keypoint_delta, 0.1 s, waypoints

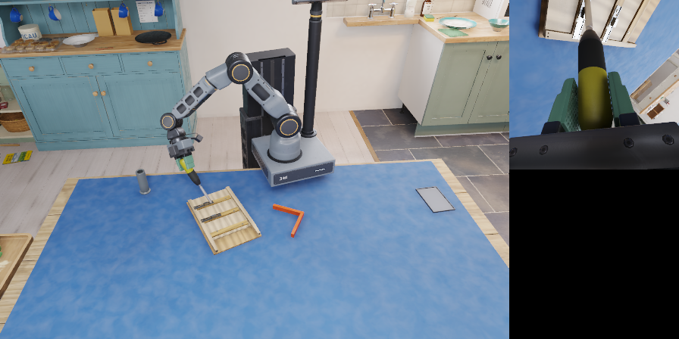R -296 897 1193, 27 82 -50, 78 -49 -38, 32. Base. Camera 1085, -2 61 79, 100 3 0

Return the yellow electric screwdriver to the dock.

R500498500525484488475516512
